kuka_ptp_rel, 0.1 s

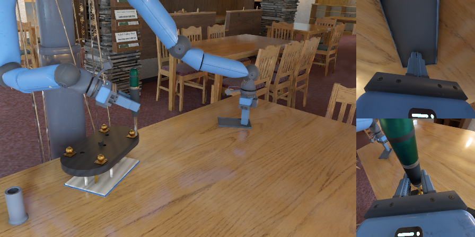R joints -22 -12 117 45 -59 130, 423 66 213, 39 80 -45, 90 -43 1, 30. L joints 54 31 47 0 -79 -24, 392 638 15, 1 0 -100, -49 87 -1, 2. Torso joints 724. Base. Camera 1291 -403 573, -74 55 -38, 58 81 3

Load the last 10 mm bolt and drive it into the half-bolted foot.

R: PTP_REL {A1 0.12, A2 0.18, A3 0.42, A4 -0.16, A5 -0.51, A6 0.38}
R: GRIP(0.3)
L: GRIP(0.3)
